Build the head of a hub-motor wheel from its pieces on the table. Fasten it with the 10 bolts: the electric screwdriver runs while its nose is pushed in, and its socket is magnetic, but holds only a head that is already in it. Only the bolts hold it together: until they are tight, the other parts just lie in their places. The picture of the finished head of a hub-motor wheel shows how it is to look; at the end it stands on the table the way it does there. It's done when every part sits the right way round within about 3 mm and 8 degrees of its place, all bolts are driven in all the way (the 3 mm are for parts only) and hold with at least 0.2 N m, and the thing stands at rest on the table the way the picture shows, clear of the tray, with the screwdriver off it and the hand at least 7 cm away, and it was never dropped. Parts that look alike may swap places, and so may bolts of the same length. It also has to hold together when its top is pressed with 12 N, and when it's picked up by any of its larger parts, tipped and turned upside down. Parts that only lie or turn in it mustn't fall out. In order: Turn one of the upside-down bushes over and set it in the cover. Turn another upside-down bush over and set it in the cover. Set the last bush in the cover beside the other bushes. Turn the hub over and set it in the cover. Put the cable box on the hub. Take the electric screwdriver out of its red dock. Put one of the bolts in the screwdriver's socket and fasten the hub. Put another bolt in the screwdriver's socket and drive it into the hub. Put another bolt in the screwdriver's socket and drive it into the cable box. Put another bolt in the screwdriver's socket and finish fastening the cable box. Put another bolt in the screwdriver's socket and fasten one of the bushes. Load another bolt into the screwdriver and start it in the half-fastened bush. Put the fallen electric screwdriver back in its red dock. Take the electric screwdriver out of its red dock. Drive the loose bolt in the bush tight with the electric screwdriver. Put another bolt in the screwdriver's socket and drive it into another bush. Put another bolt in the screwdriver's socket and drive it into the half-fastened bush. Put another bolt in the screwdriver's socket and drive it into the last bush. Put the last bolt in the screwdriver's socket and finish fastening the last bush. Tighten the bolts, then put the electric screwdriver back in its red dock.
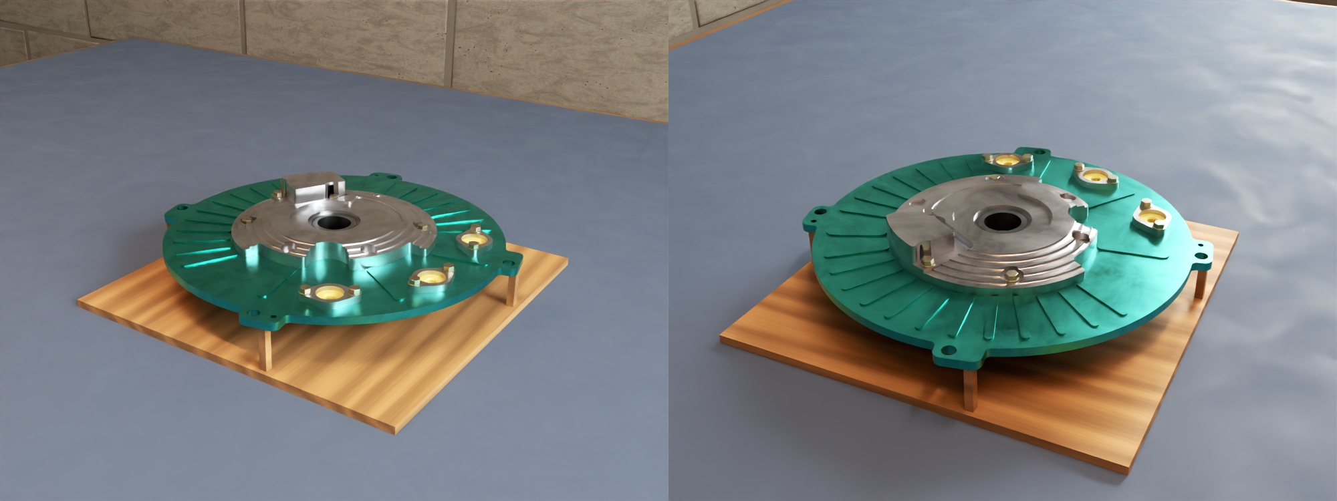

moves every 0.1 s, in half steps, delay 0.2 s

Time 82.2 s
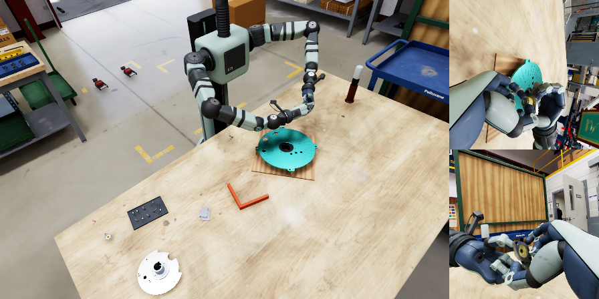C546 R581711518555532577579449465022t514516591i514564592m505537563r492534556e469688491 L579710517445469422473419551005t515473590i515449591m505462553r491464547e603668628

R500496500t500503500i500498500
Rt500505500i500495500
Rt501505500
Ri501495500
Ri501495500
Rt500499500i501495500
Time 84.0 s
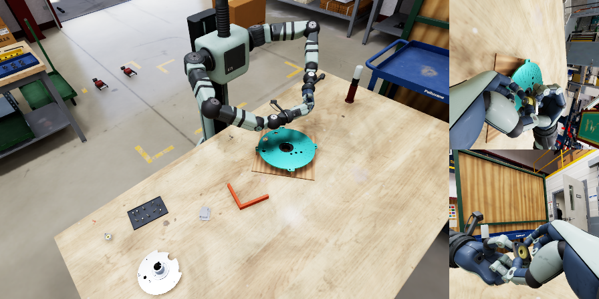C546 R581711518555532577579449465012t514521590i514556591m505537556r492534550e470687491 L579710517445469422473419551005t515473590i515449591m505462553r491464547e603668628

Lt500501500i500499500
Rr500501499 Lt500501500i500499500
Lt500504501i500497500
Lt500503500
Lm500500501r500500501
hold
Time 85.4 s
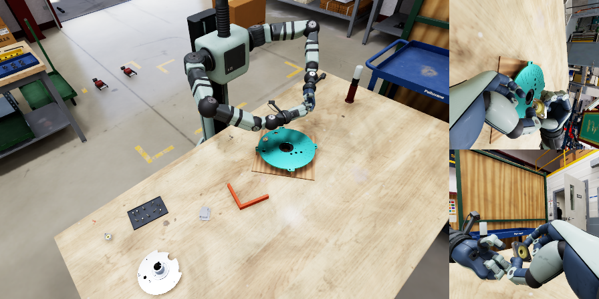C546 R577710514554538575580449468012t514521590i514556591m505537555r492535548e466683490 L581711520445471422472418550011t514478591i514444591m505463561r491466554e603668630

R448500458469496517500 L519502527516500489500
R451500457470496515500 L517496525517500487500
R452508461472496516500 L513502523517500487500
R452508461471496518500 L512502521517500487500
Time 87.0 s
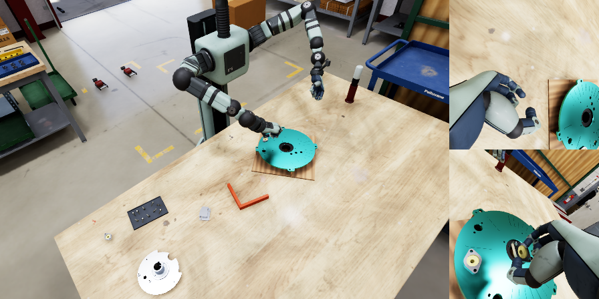C546 R534724476509599513599489512012t515521591i514556591m505537555r492535548e447648492 L595715538445532423442419508011t514478591i514444591m505464562r491466555e597647639

R476534482486498510500 L500498506505500497500e503498497
R486524491492498506500
R495514496495500503500
R496508501 L499500502
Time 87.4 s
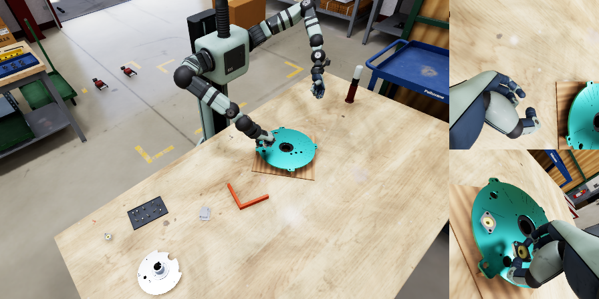C546 R528732471501600502599499515012t515521591i514556591m505537555r492535548e448647492 L595715539446538425439421504011t514478591i514444591m505464562r491466555e597645639

hold
hold
hold
hold
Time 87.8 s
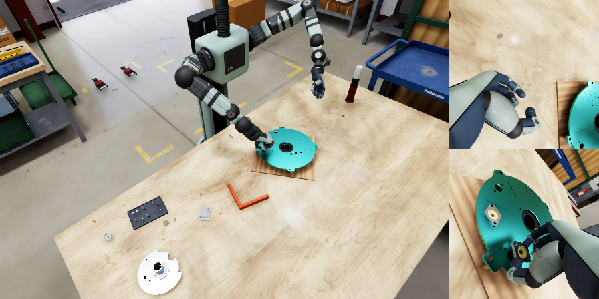C546 R527734471500600500599500515012t515521591i514556591m505537555r492535548e449648491 L596715539446538425439421504011t514478591i514444591m505464562r491466555e597645639

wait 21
R497500501501498496500
R497502501501498490500
R497506501502498482500
R496510501504498476500
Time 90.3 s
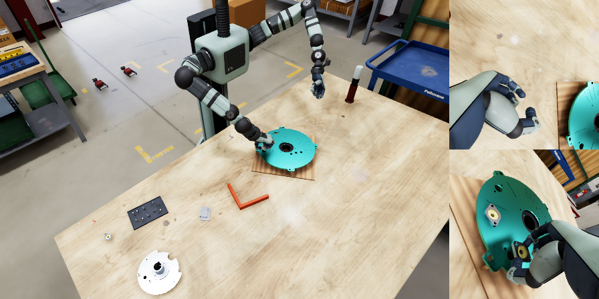C546 R527734470502600500599498516012t515521591i514556591m505537555r492535548e448648491 L596715539446538425439421504011t514478591i514444591m505464562r491466555e597645639

R496512501504498476500
R497508501503498484500
R499504502
R499502502
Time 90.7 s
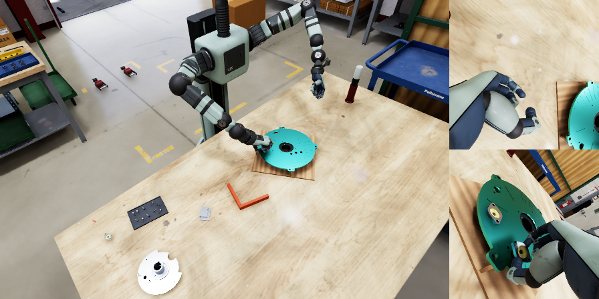C546 R527737471517598503597482517012t515521591i514556591m505537555r492535548e442654490 L595715539446538425439421504011t514478591i514444591m505464562r491466555e597645639

R497502501
R496500501
R496500501499500504500
R499500502497500516500
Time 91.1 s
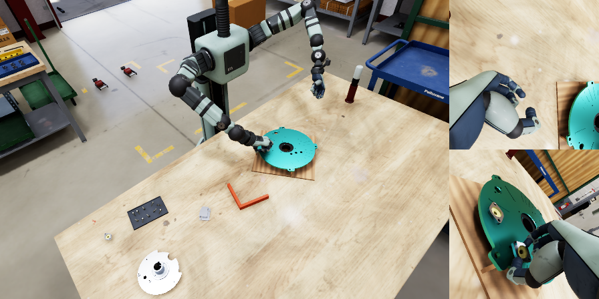C546 R527738471519598503597481517012t515521591i514556591m505537555r492535548e441656489 L596715539446538425439421504011t514478591i514444591m505464562r491466555e597645639

R504500501496500524500e537480504
R505502504496500524500
R503500503496500518500
R500500500
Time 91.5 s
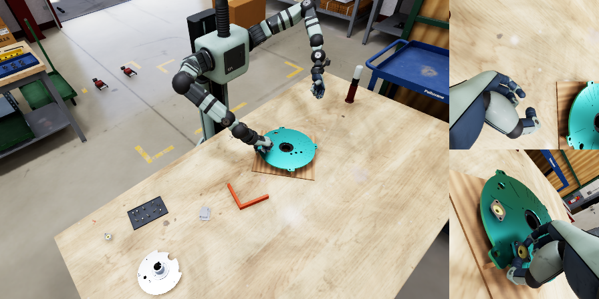C546 R527738471504600501598496517012t515521591i515556591m505537555r492535548e447652490 L596715539446538425439421504011t514478591i514444591m505464562r491466555e597645639

R500502500499500504500
hold
hold
hold
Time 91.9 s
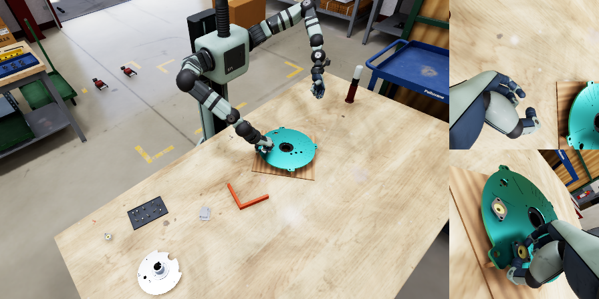C546 R527739470499600500598501517012t515521591i515556591m505537555r492535548e450651490 L596715539446538425439421504011t514478591i514444591m505464562r491466555e597645639

hold
R499498502
hold
hold
hold
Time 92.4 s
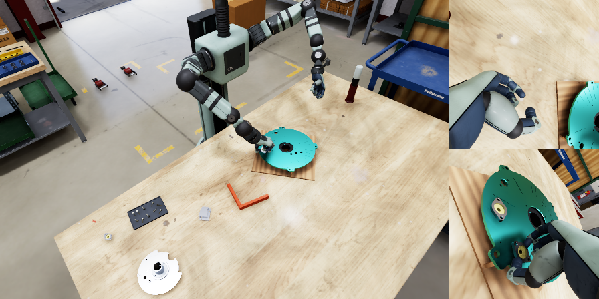C546 R527739470500600500598500517012t515521591i515556591m505537555r492535548e450651490 L596715539446538425439421504011t514478591i514444591m505464562r491466555e597645639

hold
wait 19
R497498501
R497498503
hold
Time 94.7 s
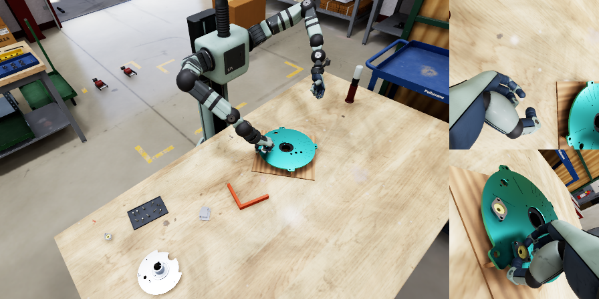C546 R527739470500600500598500517012t515521591i515556591m505537555r492535548e450651490 L596715539446538425439421504011t514478591i514444591m505464562r491466555e597645639

Ri500497499
Rt500501500i500499500
Rt500499500i500501500
hold
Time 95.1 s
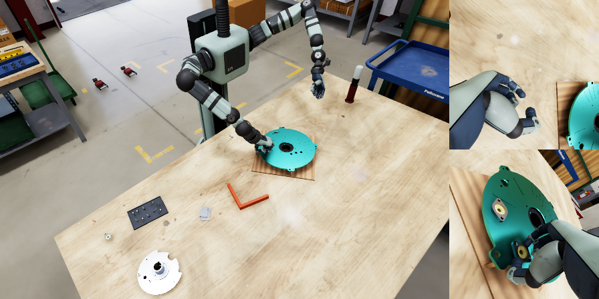C546 R527738471500600500598500517013t515521591i514557592m505537555r492535548e450651490 L596715539446538425439421504011t514478591i514444591m505464562r491466555e597645639

Rt500498500i500501500
hold
Rt499495501i499504500
Rt499495500i499505500m500500503r500499503
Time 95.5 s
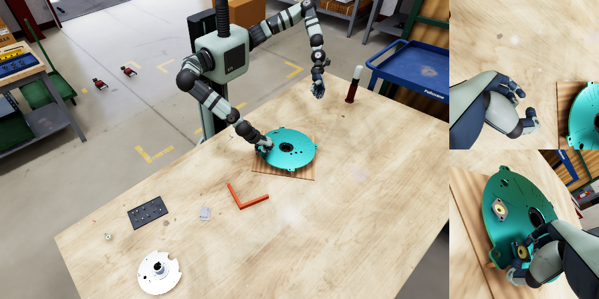C546 R527738471500600500598500517015t514519591i514558592m505537555r492535548e450651490 L596715539446538425439421504011t514478591i514444591m505464562r491466555e597645639

Rt499497499m500500505r500499505
Ri500503500m500500505r500499505
R498496499m500500504r500499504
R500492500m500500503
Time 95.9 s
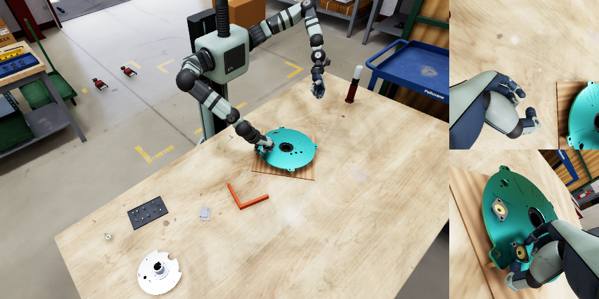C546 R527738471500600500598500517022t513515591i514563592m505537558r492534552e450651490 L596715539446538425439421504011t514478591i514444591m505464562r491466555e597645639

R500486500r500500502
R500474500
R498460499
R497446497
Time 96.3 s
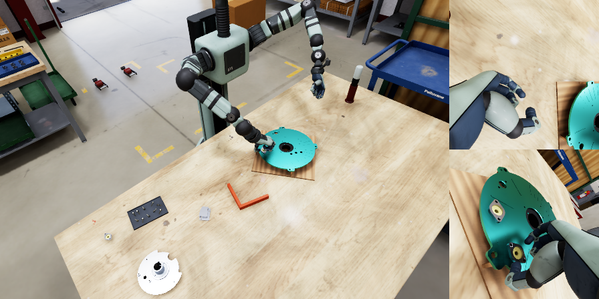C546 R527736470500600500598500517022t513515590i514564592m505537562r492534555e450650491 L596715539446538425439421504011t514478591i514444591m505464562r491466555e597645639

R495434496
R492426493
R488424492
R484428491
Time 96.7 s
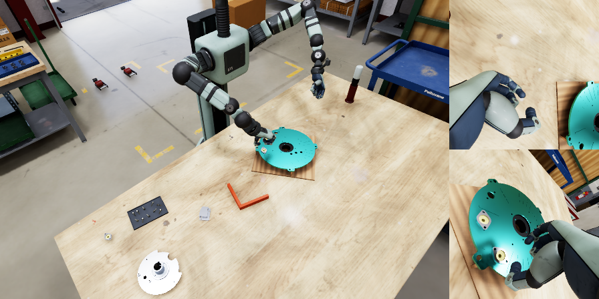C546 R527724469500600500599500517022t513515590i514564592m505537562r492534555e447644493 L596715539446538425439421504011t514478591i514444591m505464562r491466555e597645639

R484438491
R487450494
R489464496
R492476498
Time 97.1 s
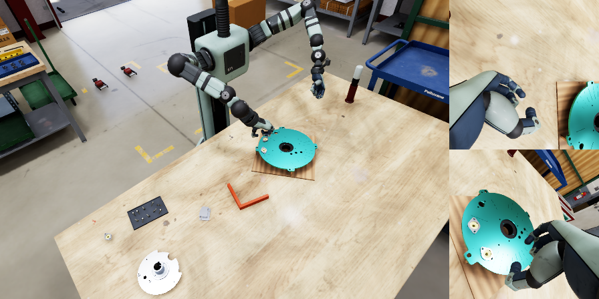C546 R523708467500600500599500517022t513515590i514564592m505537562r492534555e443636497 L596715539446538425439421504011t514478591i514444591m505464562r491466555e597645639

R494486500
hold
hold
hold
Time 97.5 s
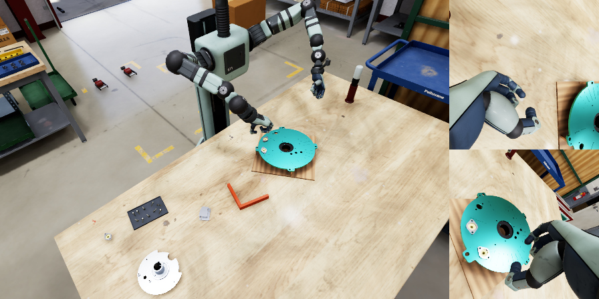C546 R522705466500600500599500517022t513515590i514564592m505537562r492534555e442635498 L596715539446538425439421504011t514478591i514444591m505464562r491466555e597645639

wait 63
B500499500
B500496500
B500491500
B500485500
B500479500
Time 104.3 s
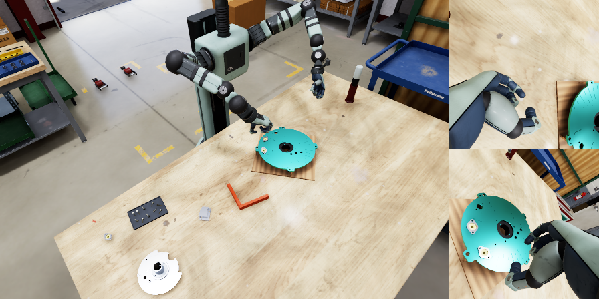C546 R522705466499600500599501517022t513515590i514564592m505537562r492534555e440635497 L595715539446538425439421504011t514478591i514444591m505464562r491466555e596645638

B500474500
B501469500
B501464499
B500460499
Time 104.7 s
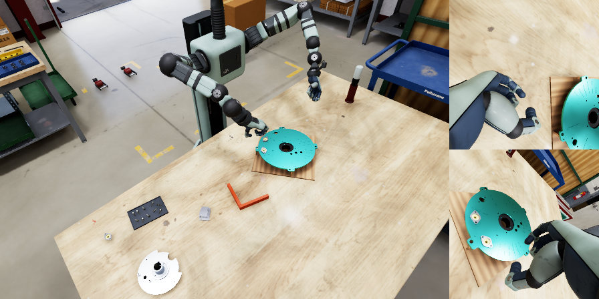C546 R514705459499600500599501517022t513515590i514564592m505537562r492534555e432635490 L587715532446538425439421504011t514478591i514444591m505464562r491466555e588645630

B500456500
B500451500
B501447500
B501443499
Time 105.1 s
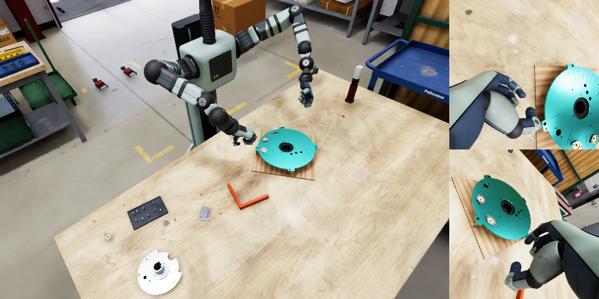C546 R502705449499600500599501517022t513515590i514564592m505537562r492534555e421635481 L576715522446538425439421504011t514478591i514444591m505464562r491466555e577645621

B500440499
B500437500
B501435500
B501433499
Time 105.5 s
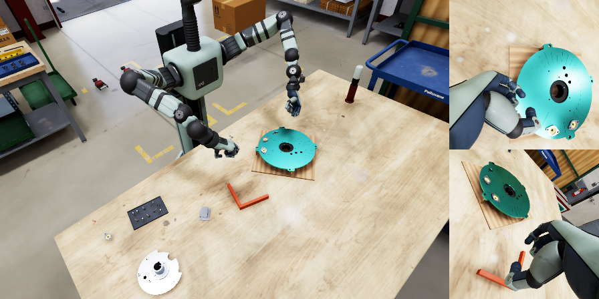C546 R483705432499600500599501517022t513515590i514564592m505537562r492534555e402635464 L557715505446538425439421504011t514478591i514444591m505464562r491466555e558645605

B500431499
B500429500
B501428500
B501428499
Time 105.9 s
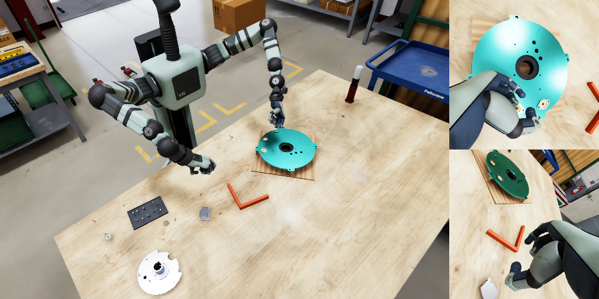C546 R461705413499600500599501517022t513515590i514564592m505537562r492534555e380635445 L534715485446538425439421504011t514478591i514444591m505464562r491466555e536645585

B501428499
B501429500
R499498502 B501429500
B500430499
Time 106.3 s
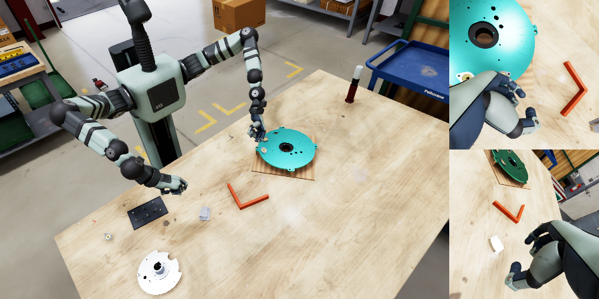C546 R436705391500600500599500517022t513515590i514564592m505537562r492534555e356635424 L510715464446538425439421504011t514478591i514444591m505464562r491466555e512645564

B500432499
B501434500
B501436500
B500439499
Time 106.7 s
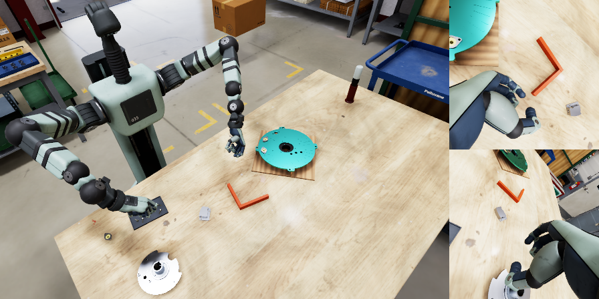C546 R412705371500600500599500516022t513515590i514564592m505537562r492534555e332635404 L486715443446538425439421504011t514478591i514444591m505464562r491466555e489645543

B500442499
B501446500
B501450500
B500454500
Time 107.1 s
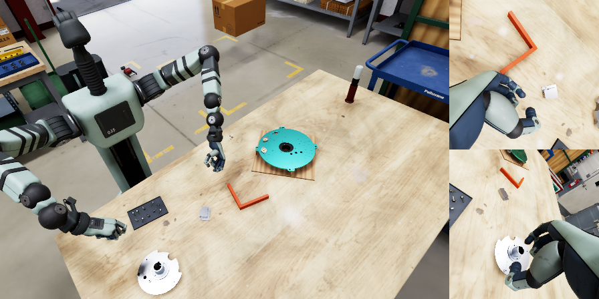C546 R392705353500600500599500516022t513515590i514564592m505537562r492534555e311635386 L465715425445538425439421504011t514478591i514444591m505464562r491466555e468645525

B500458500
B500463500
B500468499
B500472499
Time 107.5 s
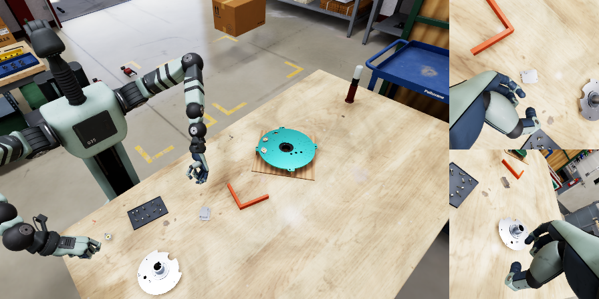C546 R376705339500600500599500516022t513515590i514564592m505537562r492534555e296635372 L450715412446538425439421504011t514478591i514444591m505464562r491466555e452645512

B501477500
B501483500
B500489500
B500494500
